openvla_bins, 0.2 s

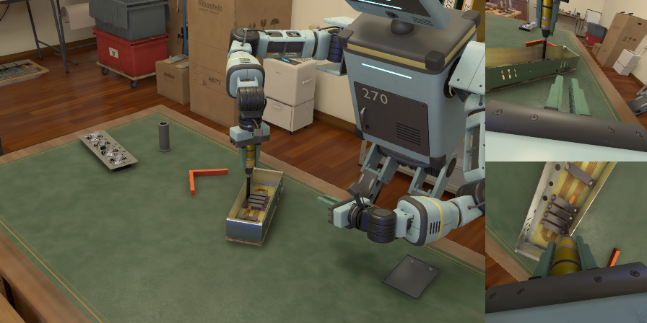R 20 6 1598, -1 89 46, -89 20 -41, 32. L 228 108 1481, -57 -24 79, 82 -26 51, 12. Base. Camera 918, 2 -88 -48

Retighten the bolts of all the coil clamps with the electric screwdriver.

128 126 127 128 128 128 1 128 128 128 128 128 128 28 128 128 128
